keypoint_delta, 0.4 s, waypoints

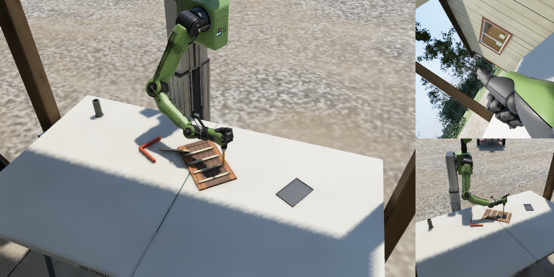R 125 991 1212, 96 -13 23, 22 -9 -97, 0, tips 65 95 80, 23 34 63, 5 31 58, -11 30 57. Base. Camera 1197, -1 65 76, 100 1 0

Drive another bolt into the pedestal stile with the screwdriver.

R499506500501498497500498497t499501500i499504497m500505497r499503495 B500500500
